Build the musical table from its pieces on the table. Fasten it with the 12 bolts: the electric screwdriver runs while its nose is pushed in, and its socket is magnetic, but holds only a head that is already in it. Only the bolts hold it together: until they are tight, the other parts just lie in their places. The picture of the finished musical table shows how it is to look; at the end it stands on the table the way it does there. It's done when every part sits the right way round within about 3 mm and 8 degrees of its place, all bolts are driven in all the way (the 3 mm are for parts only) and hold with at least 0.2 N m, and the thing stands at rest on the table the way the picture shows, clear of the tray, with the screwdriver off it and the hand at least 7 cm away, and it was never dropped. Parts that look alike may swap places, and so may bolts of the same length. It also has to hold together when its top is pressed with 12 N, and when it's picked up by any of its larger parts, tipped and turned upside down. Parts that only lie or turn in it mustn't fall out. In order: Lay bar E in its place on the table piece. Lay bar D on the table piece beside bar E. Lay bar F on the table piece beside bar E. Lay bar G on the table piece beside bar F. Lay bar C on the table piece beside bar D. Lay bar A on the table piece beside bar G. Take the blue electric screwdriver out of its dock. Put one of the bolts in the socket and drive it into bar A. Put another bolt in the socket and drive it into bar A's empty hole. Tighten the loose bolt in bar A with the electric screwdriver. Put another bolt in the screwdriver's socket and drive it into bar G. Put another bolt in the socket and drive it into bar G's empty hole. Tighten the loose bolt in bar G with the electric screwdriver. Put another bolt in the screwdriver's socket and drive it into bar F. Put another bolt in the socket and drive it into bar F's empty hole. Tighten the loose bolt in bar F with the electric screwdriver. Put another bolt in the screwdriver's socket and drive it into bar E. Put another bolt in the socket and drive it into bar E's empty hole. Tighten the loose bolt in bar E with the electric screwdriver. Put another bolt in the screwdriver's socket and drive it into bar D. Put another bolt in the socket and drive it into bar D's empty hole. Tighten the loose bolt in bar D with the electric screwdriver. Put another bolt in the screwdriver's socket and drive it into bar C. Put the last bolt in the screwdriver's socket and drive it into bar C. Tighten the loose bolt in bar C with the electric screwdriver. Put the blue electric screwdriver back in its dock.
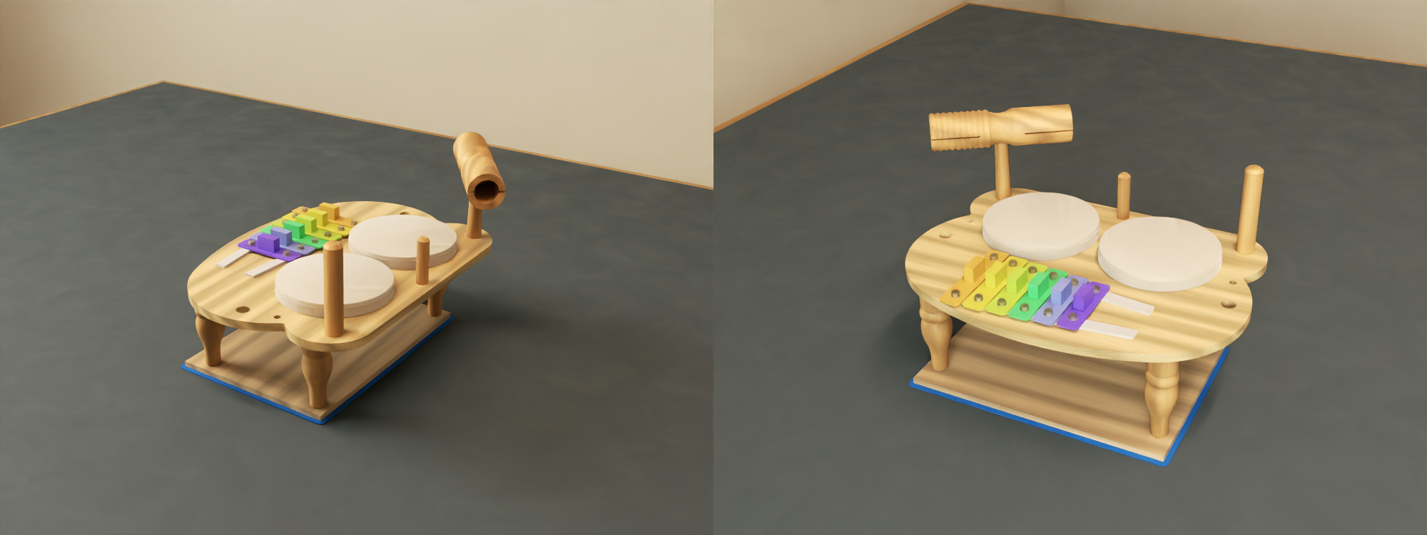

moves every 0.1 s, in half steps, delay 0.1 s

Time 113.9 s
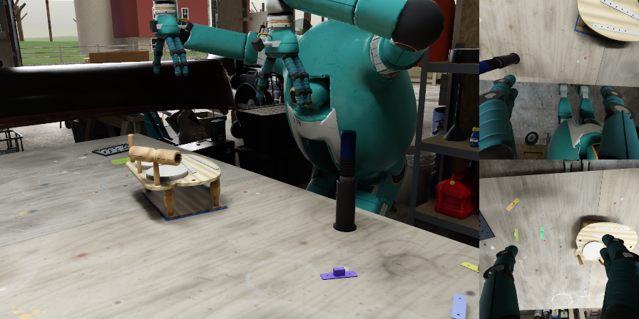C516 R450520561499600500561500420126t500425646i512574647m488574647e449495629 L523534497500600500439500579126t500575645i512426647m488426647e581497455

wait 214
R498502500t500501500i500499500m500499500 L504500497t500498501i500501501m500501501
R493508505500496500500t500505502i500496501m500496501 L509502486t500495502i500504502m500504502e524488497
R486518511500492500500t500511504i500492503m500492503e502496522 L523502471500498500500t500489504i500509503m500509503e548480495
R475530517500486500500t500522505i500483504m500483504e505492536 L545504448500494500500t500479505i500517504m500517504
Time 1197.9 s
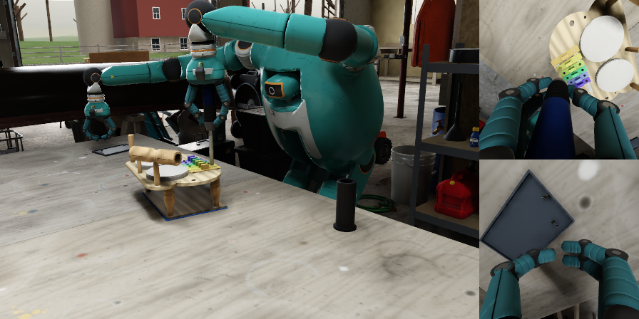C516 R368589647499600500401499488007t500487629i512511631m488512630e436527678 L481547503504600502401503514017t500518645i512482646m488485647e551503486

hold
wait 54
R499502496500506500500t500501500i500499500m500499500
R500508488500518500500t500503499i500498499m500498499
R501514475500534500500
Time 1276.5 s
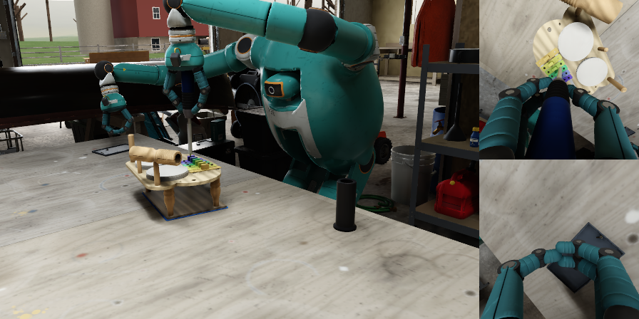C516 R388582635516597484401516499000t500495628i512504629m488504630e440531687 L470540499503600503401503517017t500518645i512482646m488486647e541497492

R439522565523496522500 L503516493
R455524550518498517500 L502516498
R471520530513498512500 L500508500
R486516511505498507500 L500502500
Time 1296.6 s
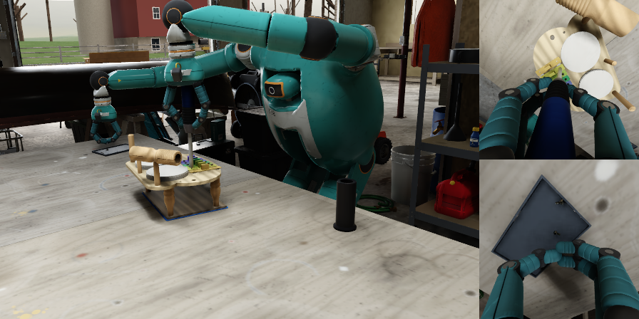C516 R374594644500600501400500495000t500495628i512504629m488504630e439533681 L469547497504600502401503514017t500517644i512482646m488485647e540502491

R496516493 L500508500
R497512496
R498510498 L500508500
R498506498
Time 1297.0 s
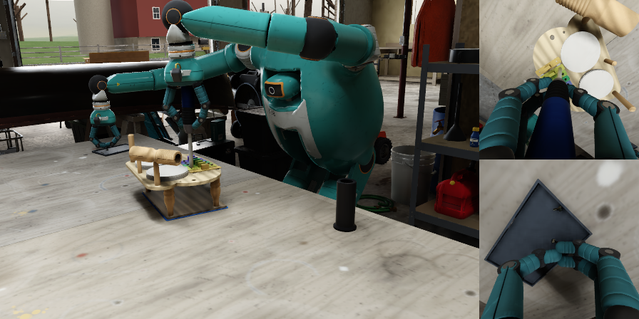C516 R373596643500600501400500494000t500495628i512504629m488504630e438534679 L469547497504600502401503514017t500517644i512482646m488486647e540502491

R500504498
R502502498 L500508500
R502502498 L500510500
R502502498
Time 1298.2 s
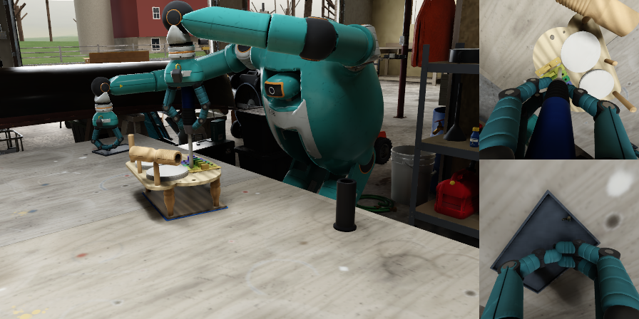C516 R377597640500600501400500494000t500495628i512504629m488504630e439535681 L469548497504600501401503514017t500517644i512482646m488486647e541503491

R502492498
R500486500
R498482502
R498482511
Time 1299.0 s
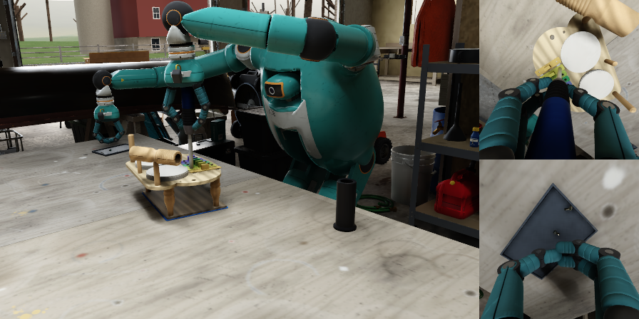C516 R378591645500600501400500494000t500495628i512504629m488504630e440533685 L469548497504600502401503514017t500518645i512482645m488486647e540503491

R501484514
R501494506
L500508500
R500500500
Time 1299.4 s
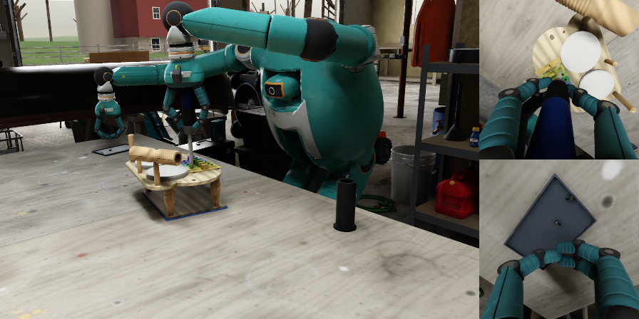C516 R378589647500600500400500494000t500495628i512504629m488504630e440531687 L469548497504600502401503514017t500518645i512482645m488485647e540503491

hold
L500504500
L500500498
L500498498
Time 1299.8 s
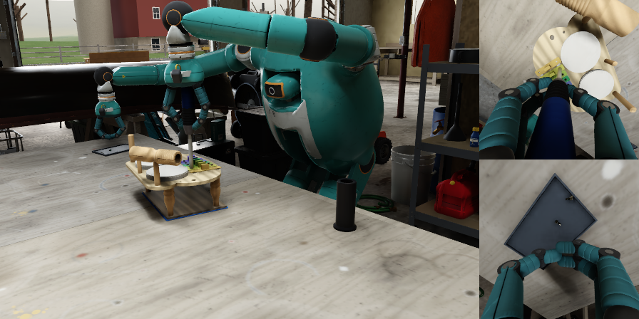C516 R378588647500600501400500494000t500495628i512504629m488504630e440531687 L469548497504600502401503514017t500518645i512482646m488485647e540503491

L500496500
L500496500
hold
hold
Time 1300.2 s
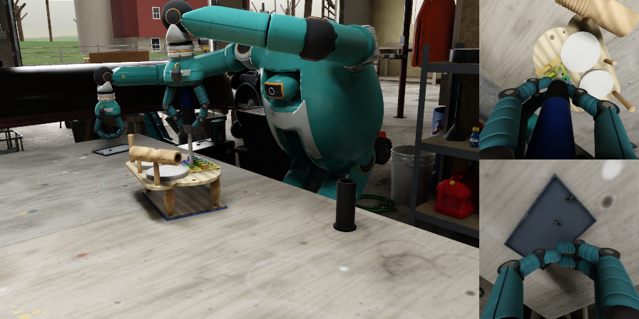C516 R378588647500600501400500494000t500495628i512504629m488504630e440531687 L469547497504600502401504514017t500518645i512482646m488485647e540502491

hold
hold
hold
hold
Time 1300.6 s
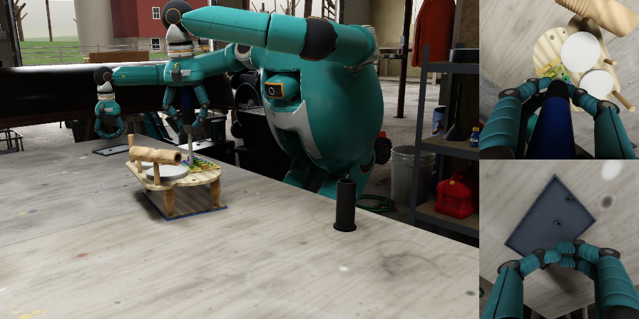C516 R378588647500600501400500494000t500495628i512504629m488504630e440531687 L469547497504600502401504514017t500518645i512482646m488485647e540502491

hold
hold
hold
hold
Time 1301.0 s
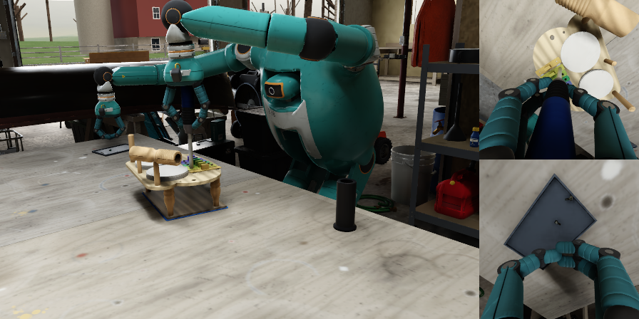C516 R378588647500600501400500494000t500495628i512504629m488504630e440531687 L469547497504600502401504514017t500518645i512482646m488485647e540502491

hold
hold
hold
hold
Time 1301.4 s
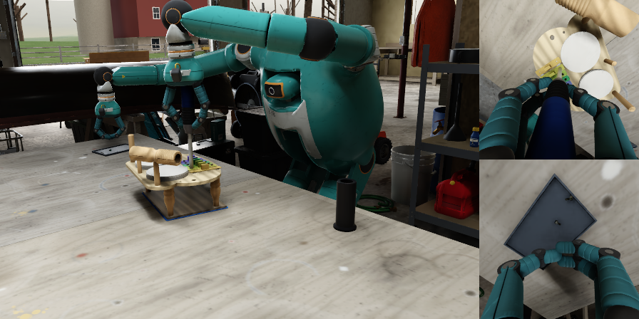C516 R378588647500600501400500494000t500495628i512504629m488504630e440531687 L469547497504600502401504514017t500518645i512482646m488485647e540502491

hold
hold
hold
hold
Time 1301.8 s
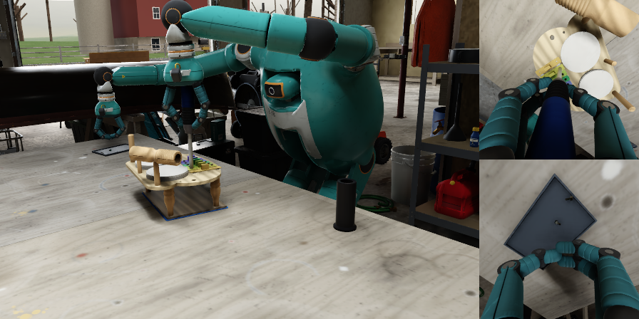C516 R378588647500600501400500494000t500495628i512504629m488504630e440531687 L469547497504600502401504514017t500518645i512482646m488485647e540502491

hold
hold
hold
hold
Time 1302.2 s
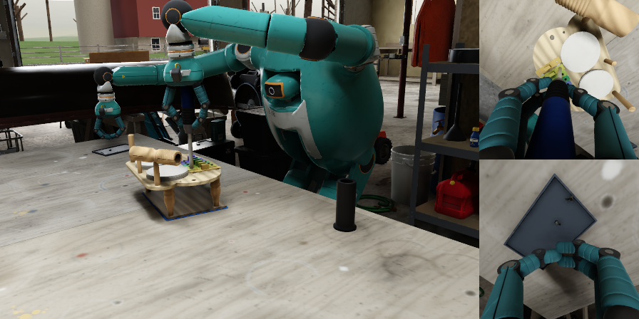C516 R378588647500600501400500494000t500495628i512504629m488504630e440531687 L469547497504600502401504514017t500518645i512482646m488485647e540502491

hold
hold
hold
hold
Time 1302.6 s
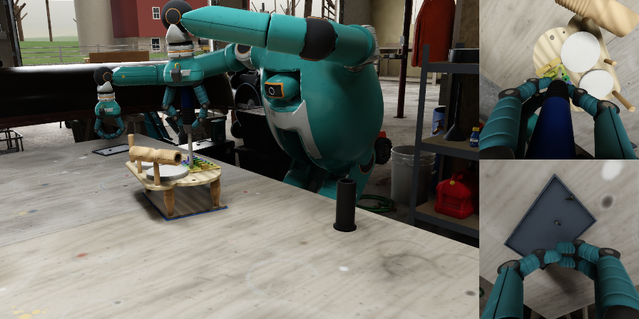C516 R378589647500600501400500494000t500495628i512504629m488504630e440531687 L469547497504600502401504514017t500518645i512482646m488485647e540502491

hold
hold
hold
hold
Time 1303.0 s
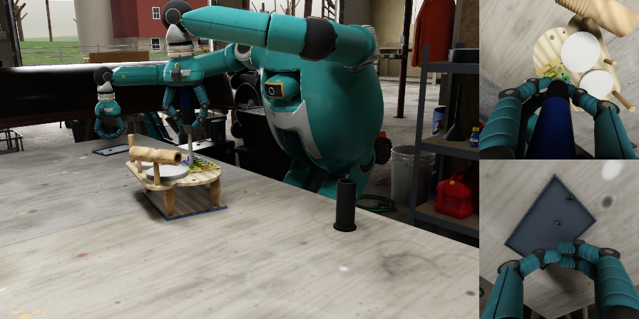C516 R378589647500600501400500494000t500495628i512504629m488504630e440531687 L469547497504600502401504514017t500518645i512482646m488485647e540502491

Li500527487
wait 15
Lm500515494
hold
hold
hold
hold
R500502498
R499506494500496500500
R500512488500492500500
R500522480500486500500t500499500i500502501m500501500
R501528473500484502500t500495501i500506501m500505501
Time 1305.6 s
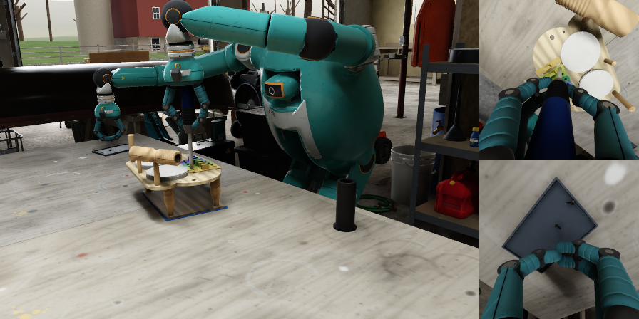C516 R378591644500600501401500488000t500495628i512504629m488505630e440533685 L469547497504600502401504514017t500518645i512482646m488485647e540502491

R499530474500486502500t500493501i500508501m500507501
R500526480500488500500
R500518490
R500510498
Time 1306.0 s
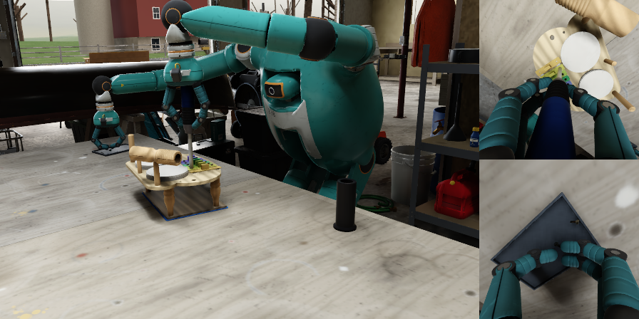C516 R378597640500600501402500480006t500488629i512511630m488511631e439535681 L469547497504600502401504514017t500518645i512482646m488485647e540502491

R500506500
hold
R500500498
R500500498
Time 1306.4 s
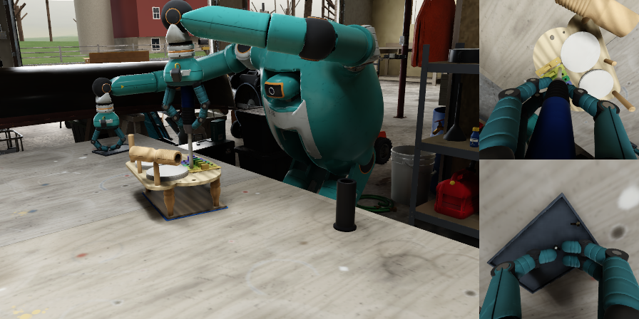C516 R377598639500600501402500480006t500488629i512512630m488511631e439536681 L469547497504600502401504514017t500518645i512482646m488485647e540502491

hold
hold
hold
hold
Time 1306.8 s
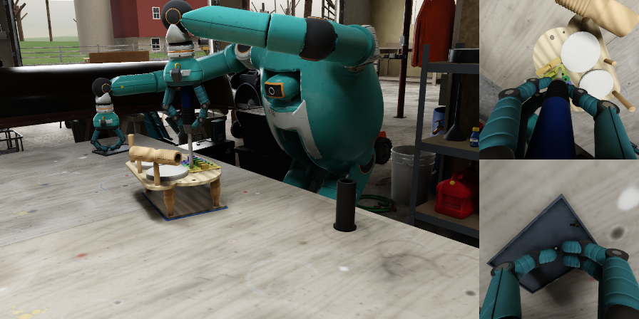C516 R377598639500600501402500480006t500488629i512512630m488511631e439536681 L469547497504600502401504514017t500518645i512482646m488485647e540502491

hold
hold
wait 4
R502500502
R502498502t500506500i500495500m500495500
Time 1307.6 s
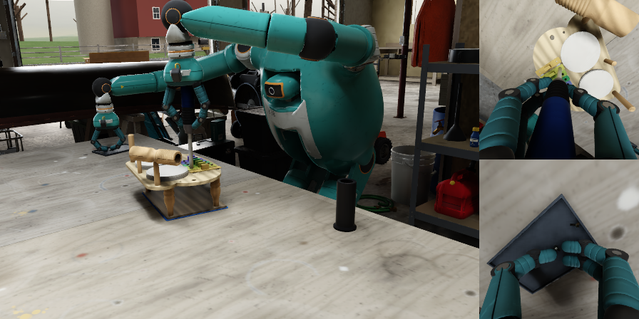C516 R378598639500600501402500480006t500488629i512512630m488511631e439536681 L469547497504600502401504514017t500518645i512482646m488485647e540502491

R502498502
Rm500495500
Rt500501500m500498500
Rt500501499i500499499m500498499
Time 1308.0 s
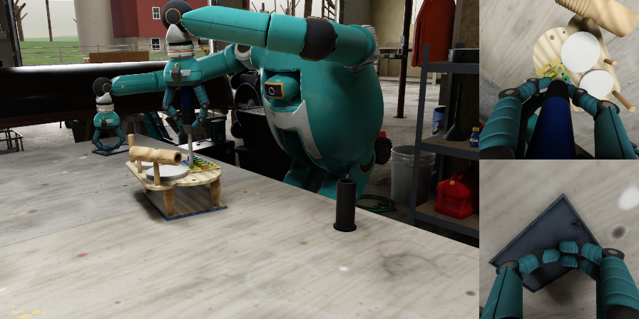C516 R378598639500600501402500480000t500493630i512507630m488507631e440536681 L469547497504600502401504514017t500518645i512482646m488485647e540502491

Rt500502498i500498499m500498498
hold
hold
Rm500499500
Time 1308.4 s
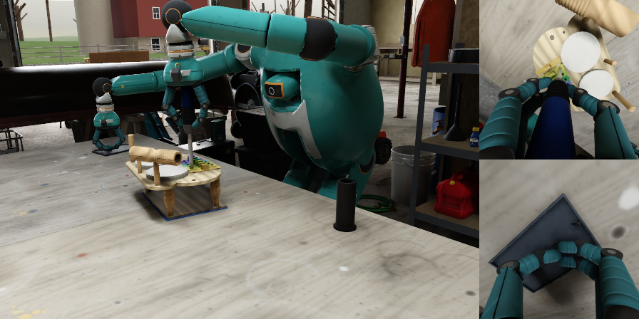C516 R378598639500600501402500480000t500494628i512506630m488505629e440536681 L469547497504600502401504514017t500518645i512482646m488485647e540502491

hold
R500498500
R500494500
R500486500
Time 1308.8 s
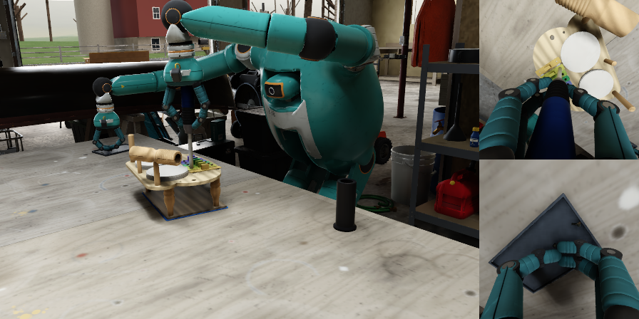C516 R378597639500600501402500480000t500494628i512506630m488505630e439535681 L469547497504600502401504514017t500518645i512482646m488485647e540502491

R500478500i500499500
R500476500
R500478500
R502484502
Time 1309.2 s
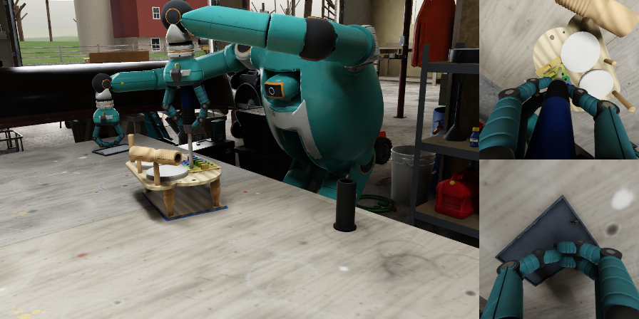C516 R378593639499600501402500480000t500494628i512505630m488505630e439533682 L469547497504600502401504514017t500518645i512482646m488485647e540502491

hold
hold
R500500500
hold
hold
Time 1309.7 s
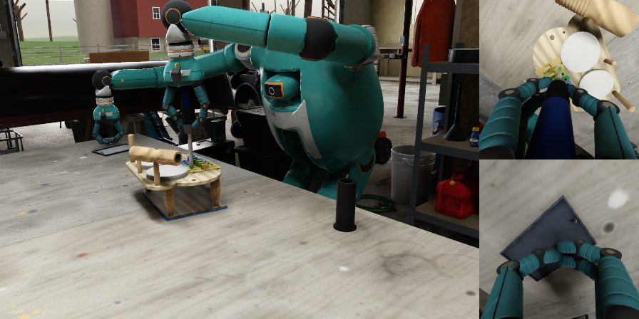C516 R378591639500600501402500480000t500494628i512505630m488505630e439533683 L469547497504600502401504514017t500518645i512482646m488485647e540502491

hold
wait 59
R502494500 L500492500
R502488498498500500500 L502484502
R509480492495500497500 L509476504t500473486e506480499
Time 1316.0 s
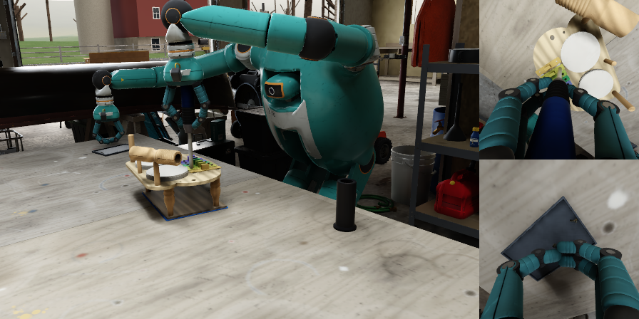C516 R379590639500600500402500480000t500494628i512505630m488505630e439532683 L470545497504600502401503514017t500518645i512482646m488485647e540502491

R517474484492502491500 L516476509e513472495
R528474474487506488500 L531482514
R537484468485506485500 L549494523502500498500
R542488465485506485500e504514501 L551504522
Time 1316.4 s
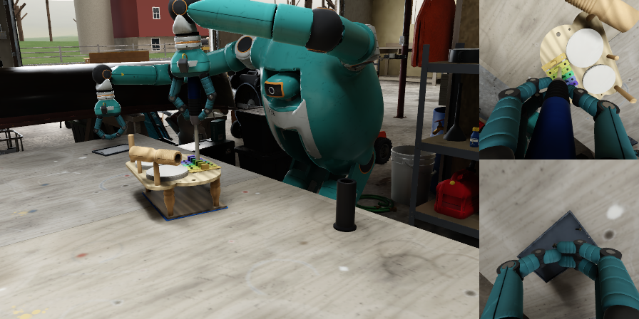C516 R384586634508599492402506483000t500494628i512505630m488505630e439532684 L476543501504600502401504514017t500518645i512482646m488485647e546498488

R543488461484506483500 L538518519
R541490461484506483500 L521522512
R541488461482506483500 L505516505
R541484461482506481500 L498506500
